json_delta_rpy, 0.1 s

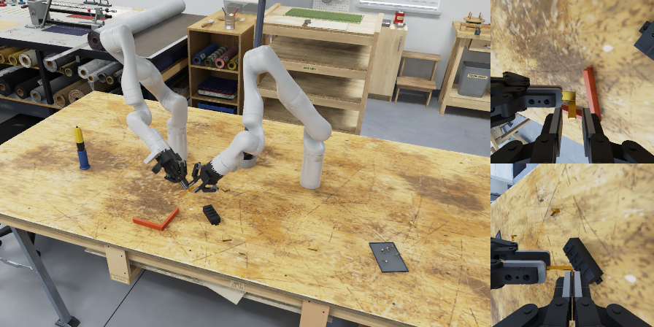R 443 -113 140, 26 72 -65, 0 -67 -74, 1. L 461 -54 155, 0 -67 -74, 25 72 -65, 19. Camera 1671 512 1078, -81 -25 -53, -31 95 3

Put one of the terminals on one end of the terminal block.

{"right": {"grip": 0.00}, "left": {"position": {"x": -0.1, "y": 0.3, "z": -0.1}, "grip": 0.00}}
